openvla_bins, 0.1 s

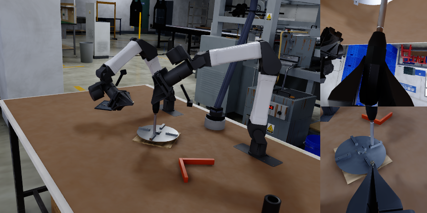R -128 -16 1310, 58 64 -51, -67 0 -75, 1. L -22 -21 1186, -83 49 28, -13 30 -94, 29. Camera 531, 6 -95 -31

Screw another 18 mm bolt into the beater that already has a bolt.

128 127 128 128 128 129 0 128 128 128 128 128 128 61
